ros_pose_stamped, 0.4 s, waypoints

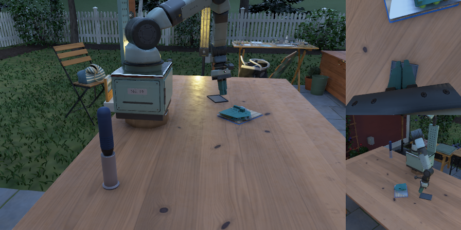R 345 287 815, 17 -19 -97, -72 -69 1, 6. Camera 262 -1102 1241, -12 92 -38, 99 13 0
pose: {position: {x: 0.3455, y: 0.2866, z: 0.8147}, orientation: {x: 0.912, y: -0.389, z: 0.115, w: 0.057}}
gripper: {position: 0.0060}

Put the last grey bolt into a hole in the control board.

pose: {position: {x: 0.3598, y: 0.2495, z: 0.8183}, orientation: {x: 0.796, y: -0.573, z: 0.148, w: 0.129}}
gripper: {position: 0.0000}
